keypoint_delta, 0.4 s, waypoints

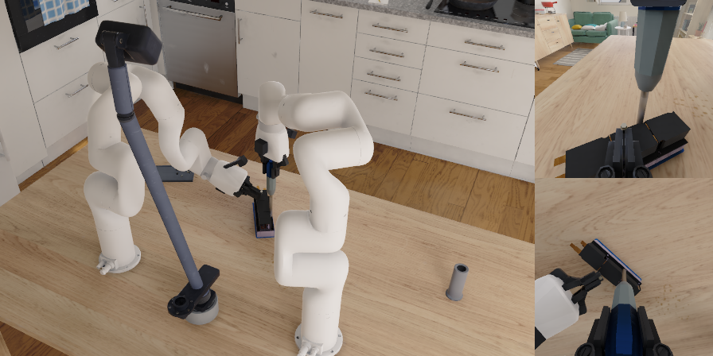R 9 1014 1415, -1 100 0, 74 1 -67, 29. L -46 1144 1460, 88 40 -27, -29 0 -96, 2. Camera 1240, 0 60 80, 100 0 0

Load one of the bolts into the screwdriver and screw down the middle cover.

R500499500521501481479500520 L510519493502496504500496495
